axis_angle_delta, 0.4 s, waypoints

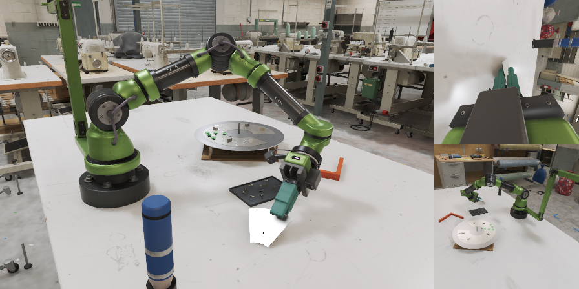R 238 -345 44, -76 -29 -58, -54 -20 82, 9. Camera -172 -743 401, 51 79 -35, 84 -54 1

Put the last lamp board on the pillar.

position: 0.0 0.0 0.0; gripper: 0.0
